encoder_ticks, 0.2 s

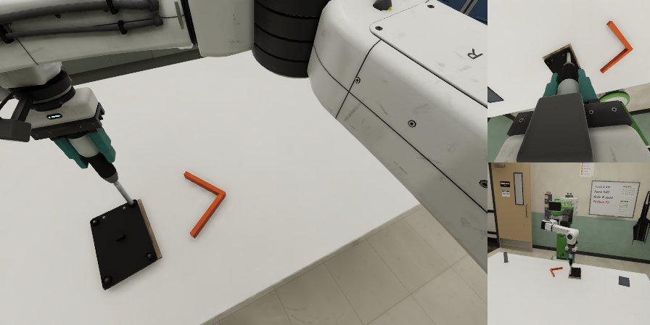R joints 4 97 -95 79 103 -87 82, 864 306 192, -9 1 -100, -13 -99 0, 37. Torso joints 352. Base. Head -25 52. Camera 510 163 506, 56 -26 -79, -42 -91 0
2091,3155,965,2951,3223,1056,2983,37,352,0,0,2048,1764,2639

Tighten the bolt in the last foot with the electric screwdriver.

2098,3156,962,2974,3213,1065,2999,0,352,0,0,2048,1764,2640
